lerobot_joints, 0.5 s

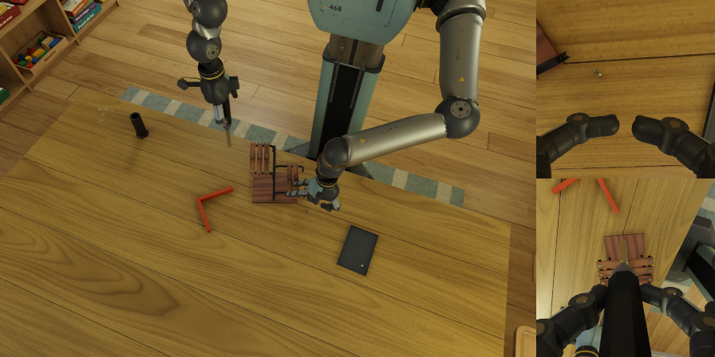R joints 124 44 -120 107 -75 26 -50, 510 -240 376, -5 8 -100, -94 -35 1, 22, tips 0 -22 144, 23 77 145, 0 17 145, -23 78 145. L joints 72 19 -97 81 -73 -16 53, 520 67 90, 2 -2 -100, 15 99 -2, 9, tips 0 14 129, 23 -102 129, 0 -12 130, -23 -103 129. Torso joints 836. Base. Camera 1106 123 1143, -50 -20 -85, -37 93 0
{"right_j1.pos": 123.7, "right_j2.pos": 43.6, "right_j3.pos": -120.2, "right_j4.pos": 106.6, "right_j5.pos": -74.6, "right_j6.pos": 25.6, "right_j7.pos": -50.5, "right_grip.pos": 17, "right_thumb_x.pos": 0.0, "right_thumb_y.pos": -21.8, "right_thumb_z.pos": 144.5, "right_index_x.pos": 23.0, "right_index_y.pos": 77.1, "right_index_z.pos": 145.2, "right_middle_x.pos": 0.0, "right_middle_y.pos": 17.5, "right_middle_z.pos": 145.0, "right_ring_x.pos": -23.0, "right_ring_y.pos": 77.5, "right_ring_z.pos": 145.0, "left_j1.pos": 71.7, "left_j2.pos": 18.7, "left_j3.pos": -97.2, "left_j4.pos": 81.3, "left_j5.pos": -72.6, "left_j6.pos": -15.6, "left_j7.pos": 52.7, "left_grip.pos": 7, "left_thumb_x.pos": 0.0, "left_thumb_y.pos": 14.1, "left_thumb_z.pos": 128.6, "left_index_x.pos": 23.0, "left_index_y.pos": -102.4, "left_index_z.pos": 129.4, "left_middle_x.pos": 0.0, "left_middle_y.pos": -12.5, "left_middle_z.pos": 130.4, "left_ring_x.pos": -23.0, "left_ring_y.pos": -102.7, "left_ring_z.pos": 129.0, "t1.pos": 836.2, "forward.pos": 0.0, "left.pos": 0.0, "turn_left.pos": 0.0}

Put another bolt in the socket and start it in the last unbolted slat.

{"right_j1.pos": 123.8, "right_j2.pos": 43.6, "right_j3.pos": -120.1, "right_j4.pos": 106.6, "right_j5.pos": -74.6, "right_j6.pos": 25.6, "right_j7.pos": -50.4, "right_grip.pos": 5, "right_thumb_x.pos": 0.0, "right_thumb_y.pos": -2.4, "right_thumb_z.pos": 137.2, "right_index_x.pos": 23.0, "right_index_y.pos": 77.2, "right_index_z.pos": 145.1, "right_middle_x.pos": 0.0, "right_middle_y.pos": -13.3, "right_middle_z.pos": 128.1, "right_ring_x.pos": -23.0, "right_ring_y.pos": 78.1, "right_ring_z.pos": 145.3, "left_j1.pos": 67.0, "left_j2.pos": 20.1, "left_j3.pos": -92.3, "left_j4.pos": 82.2, "left_j5.pos": -71.3, "left_j6.pos": -20.9, "left_j7.pos": 80.9, "left_grip.pos": 7, "left_thumb_x.pos": 0.0, "left_thumb_y.pos": 14.6, "left_thumb_z.pos": 128.7, "left_index_x.pos": 23.0, "left_index_y.pos": -101.5, "left_index_z.pos": 129.7, "left_middle_x.pos": 0.0, "left_middle_y.pos": -12.6, "left_middle_z.pos": 130.3, "left_ring_x.pos": -23.0, "left_ring_y.pos": -102.9, "left_ring_z.pos": 129.4, "t1.pos": 836.5, "forward.pos": 0.1, "left.pos": -0.1, "turn_left.pos": 0.0}
